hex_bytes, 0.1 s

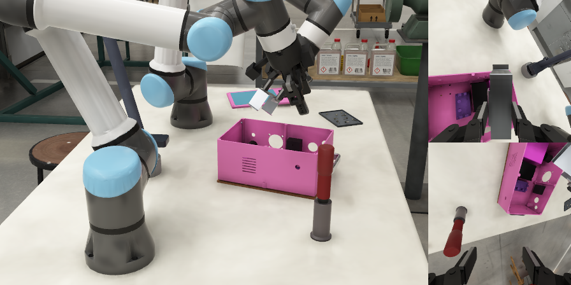R 192 388 1203, 40 89 23, 19 -32 93, 70. L 153 438 1433, -57 80 -16, -73 -42 54, 36. Camera 690, -1 38 93, 100 2 0

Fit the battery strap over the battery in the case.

79E7748318A288C87A2E381384687787C7377C5BA9
